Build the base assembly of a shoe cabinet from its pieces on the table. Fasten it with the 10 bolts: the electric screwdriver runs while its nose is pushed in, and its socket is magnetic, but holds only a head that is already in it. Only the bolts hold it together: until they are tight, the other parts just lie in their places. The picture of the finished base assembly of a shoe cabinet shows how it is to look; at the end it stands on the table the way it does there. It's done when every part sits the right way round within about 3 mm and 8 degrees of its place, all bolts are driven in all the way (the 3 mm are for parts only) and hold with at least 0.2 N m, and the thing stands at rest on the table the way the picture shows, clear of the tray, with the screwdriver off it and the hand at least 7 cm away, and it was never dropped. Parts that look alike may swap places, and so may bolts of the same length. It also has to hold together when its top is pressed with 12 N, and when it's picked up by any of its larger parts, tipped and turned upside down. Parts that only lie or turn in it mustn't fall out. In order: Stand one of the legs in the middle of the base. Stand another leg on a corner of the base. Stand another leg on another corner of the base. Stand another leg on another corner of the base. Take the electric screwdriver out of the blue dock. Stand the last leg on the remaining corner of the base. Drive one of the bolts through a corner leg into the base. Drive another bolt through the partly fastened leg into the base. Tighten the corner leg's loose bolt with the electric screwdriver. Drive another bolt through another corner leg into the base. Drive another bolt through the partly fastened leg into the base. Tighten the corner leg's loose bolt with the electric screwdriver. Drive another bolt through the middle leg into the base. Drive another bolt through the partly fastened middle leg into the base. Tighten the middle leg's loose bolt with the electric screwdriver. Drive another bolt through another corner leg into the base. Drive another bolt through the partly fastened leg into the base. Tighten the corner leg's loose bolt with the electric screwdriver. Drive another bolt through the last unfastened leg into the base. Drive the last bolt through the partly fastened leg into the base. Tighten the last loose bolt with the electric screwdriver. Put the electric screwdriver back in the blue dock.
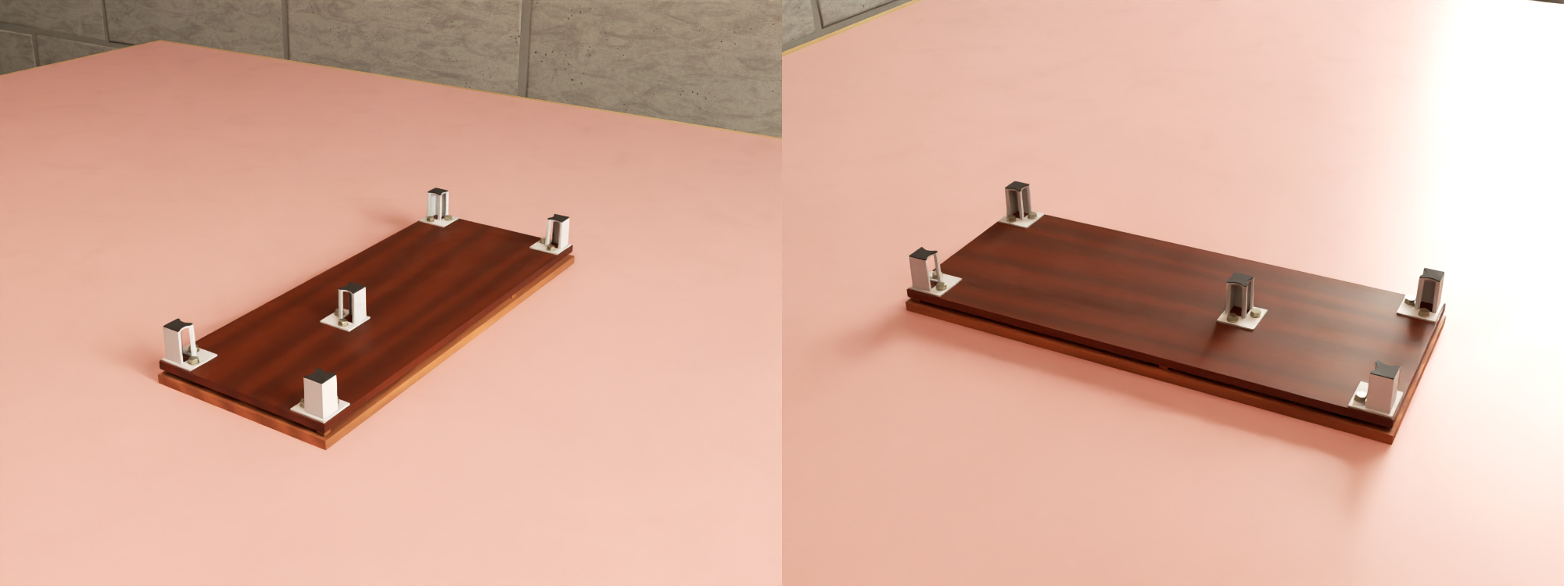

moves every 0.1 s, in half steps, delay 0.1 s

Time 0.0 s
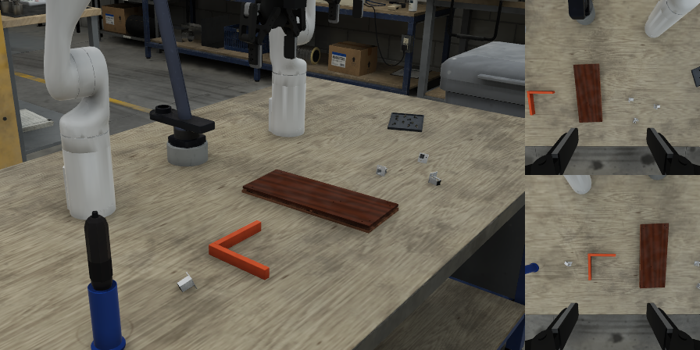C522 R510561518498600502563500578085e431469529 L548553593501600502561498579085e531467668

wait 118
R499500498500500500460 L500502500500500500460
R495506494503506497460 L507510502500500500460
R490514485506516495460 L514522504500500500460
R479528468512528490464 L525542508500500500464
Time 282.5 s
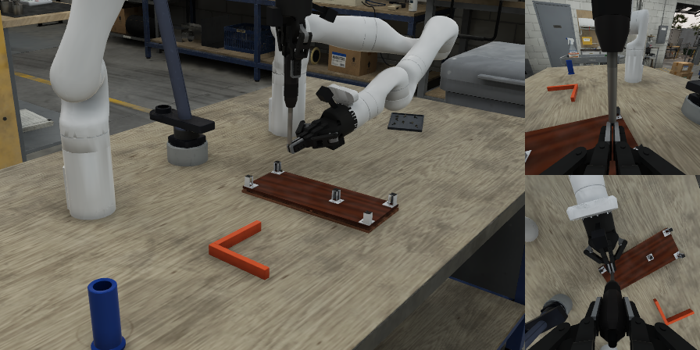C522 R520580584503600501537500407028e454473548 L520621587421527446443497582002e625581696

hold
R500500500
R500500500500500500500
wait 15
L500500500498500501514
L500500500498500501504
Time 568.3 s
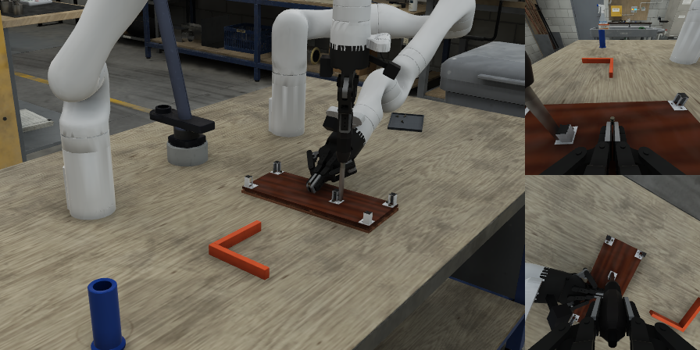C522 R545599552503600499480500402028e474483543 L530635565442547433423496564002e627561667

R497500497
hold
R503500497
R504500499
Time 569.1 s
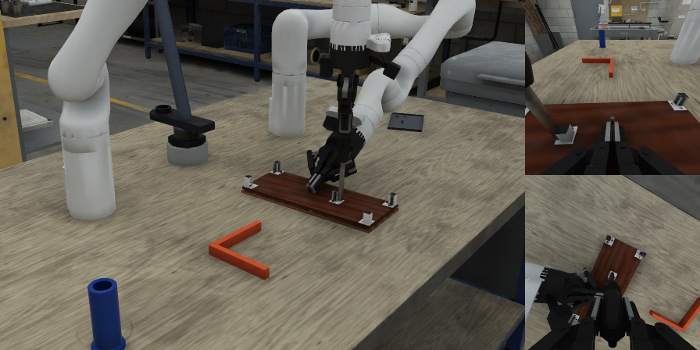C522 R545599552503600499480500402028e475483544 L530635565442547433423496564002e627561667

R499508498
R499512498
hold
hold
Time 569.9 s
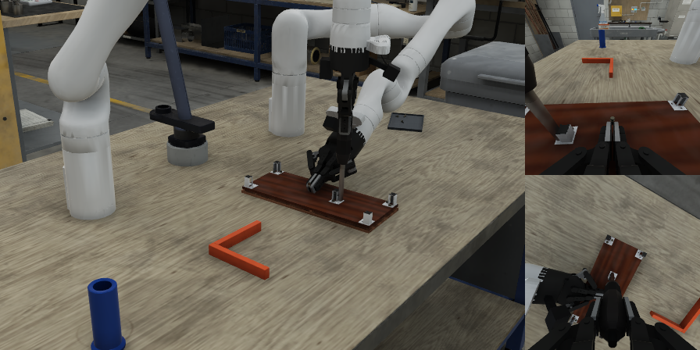C522 R545600552503600499480500402028e475483543 L530635565442547433423496564002e627561667

R500508500
hold
R500510500
hold
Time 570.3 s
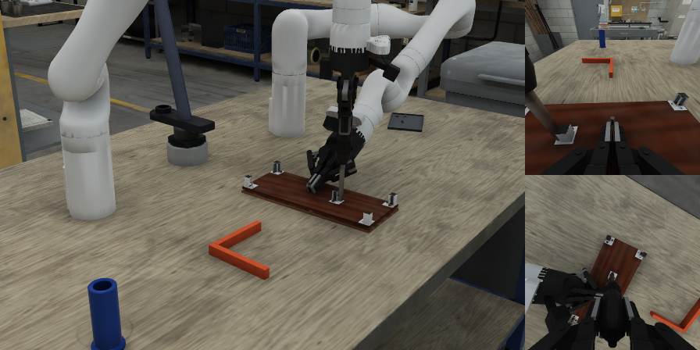C522 R545600552503600499480500402028e475483543 L530635565442547433423496564002e627561667

hold
R499510498
hold
hold
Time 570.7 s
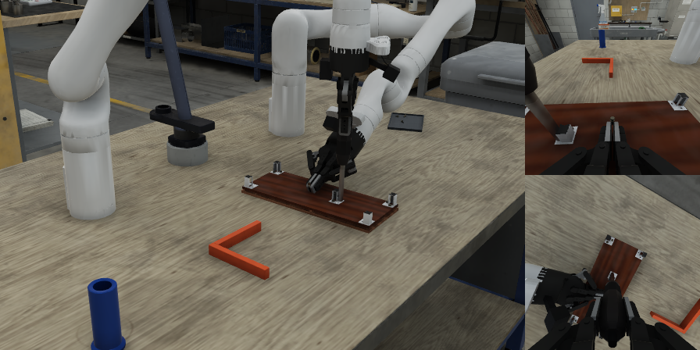C522 R545600552503600500480500402028e475483543 L530635565442547433423496564002e627561667

R500510500
hold
hold
hold
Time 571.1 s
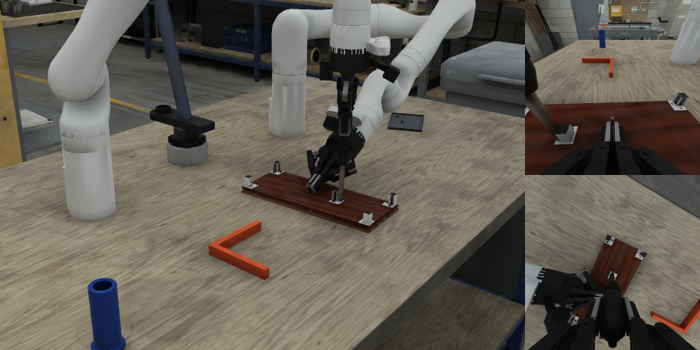C522 R545600552503600499480500402028e475483543 L530635565442547433423496564002e627561667

hold
hold
hold
hold
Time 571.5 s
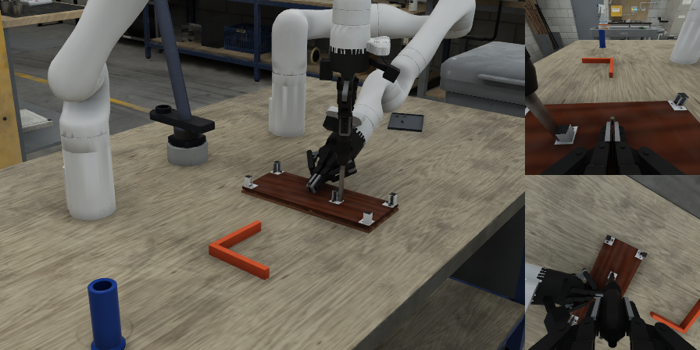C522 R545600552503600499480500402028e475483543 L530635565442547433423496564002e627561667

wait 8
R499508498
R499504498
R500496500
R502486499
R500472500
R500450500 L500500500
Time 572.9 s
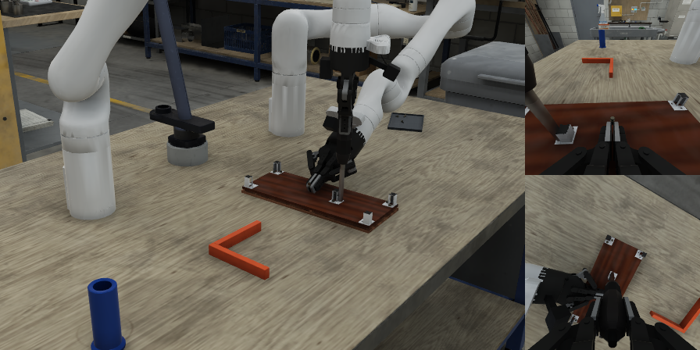C522 R545599552503600500480500402028e474483543 L530635565442547433423496564002e627561667

R492436506 L500492500500500500500
R477432513 L498478501498500501500
R466426522 L492466506494500505500
R457426527 L485460510489500509500
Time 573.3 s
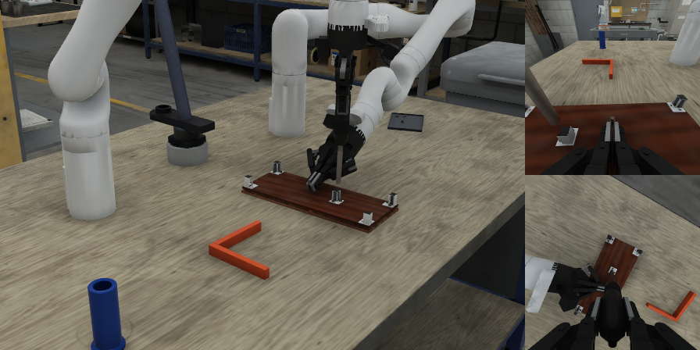C522 R542586554504600500480500402028e466478544 L530632565442546433423496564002e627560669

R447440533498500501500 L478460510484500513500
R439458539 L474462513481500515500
R437480540 L476468515481500515500
R443496531 L483478511486500511500
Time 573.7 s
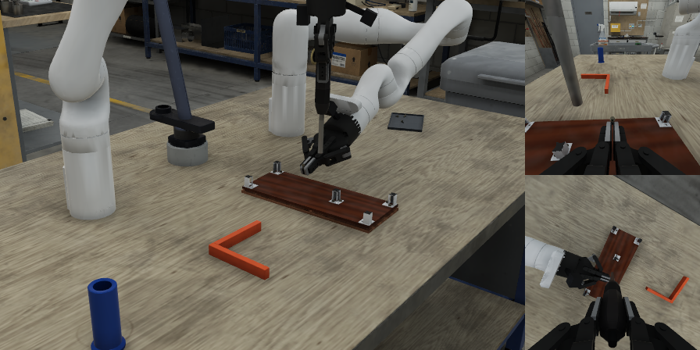C522 R530575561504600499480500402028e454473547 L525624568439533428423496564002e628575679

R458504524 L489488506492500506500
R477506513
R492504506
hold
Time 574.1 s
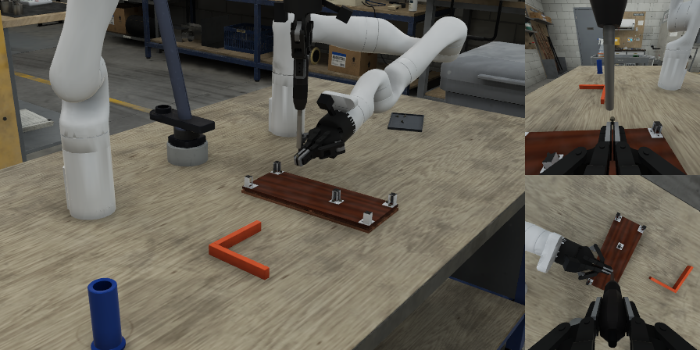C522 R523576565503600499480499402028e449471547 L523621569437527427423497564002e627580682

R500500500
hold
hold
R500498500 Le501492494
hold
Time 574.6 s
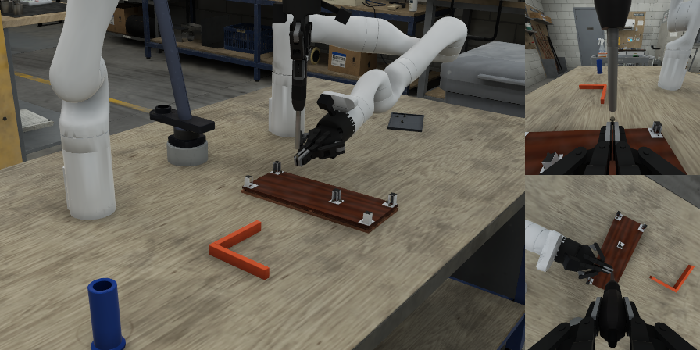C522 R523576565503600499480500402028e450471547 L523621569437527427423496564002e627579682

hold
hold
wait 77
R500504500
R500510500
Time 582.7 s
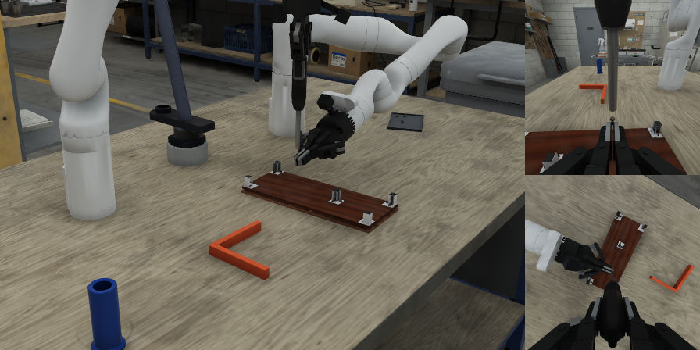C522 R523576565503600499480500402028e450471547 L523622569437527427423497564002e627579682

R500514500
R500512500 L500498500
R500510500
R500506500
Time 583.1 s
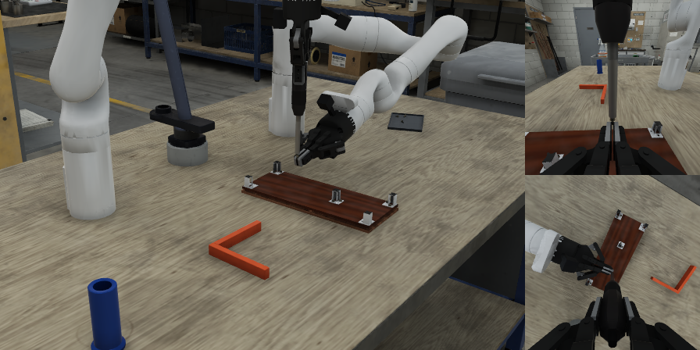C522 R523579565503600499480500402028e451472547 L523621569437527427423497564002e627579682

R500502500
R499502498
hold
R502500499
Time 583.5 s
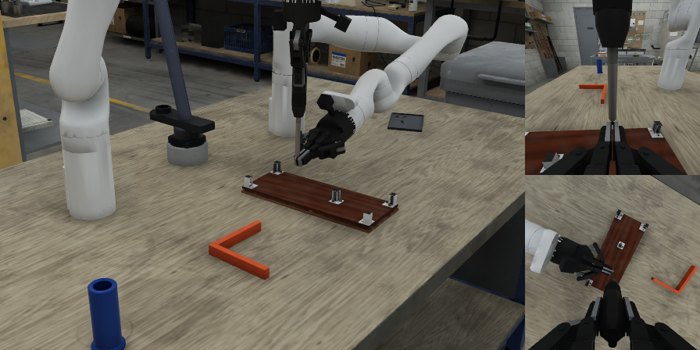C522 R523580565503600499480500402028e450472547 L523622569438527427423496564002e627578681

R503500500
R503500503
R500502503
R497502503
